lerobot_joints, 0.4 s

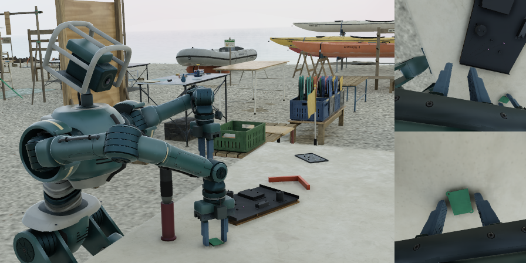R joints 103 11 -120 82 -72 65 -80, 487 -30 774, 0 0 -100, 59 81 -1, 50. L joints 118 66 -98 129 -70 97 129, 330 251 941, 1 1 -100, 91 -40 0, 29. Torso joints 268. Base. Camera 1066 -1271 1379, -44 87 -20, 90 45 -3
{"right_j1.pos": 102.8, "right_j2.pos": 10.6, "right_j3.pos": -119.9, "right_j4.pos": 82.5, "right_j5.pos": -72.2, "right_j6.pos": 65.5, "right_j7.pos": -79.9, "right_grip.pos": 46, "left_j1.pos": 118.2, "left_j2.pos": 66.3, "left_j3.pos": -98.3, "left_j4.pos": 128.8, "left_j5.pos": -70.5, "left_j6.pos": 96.8, "left_j7.pos": 129.0, "left_grip.pos": 26, "t1.pos": 268.1, "forward.pos": 0.0, "left.pos": 0.0, "turn_left.pos": 0.0}

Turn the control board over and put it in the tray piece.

{"right_j1.pos": 102.8, "right_j2.pos": 10.7, "right_j3.pos": -119.9, "right_j4.pos": 82.5, "right_j5.pos": -72.2, "right_j6.pos": 65.5, "right_j7.pos": -79.9, "right_grip.pos": 38, "left_j1.pos": 118.2, "left_j2.pos": 66.2, "left_j3.pos": -98.3, "left_j4.pos": 128.7, "left_j5.pos": -70.4, "left_j6.pos": 96.8, "left_j7.pos": 128.8, "left_grip.pos": 26, "t1.pos": 268.1, "forward.pos": 0.0, "left.pos": 0.1, "turn_left.pos": 0.0}
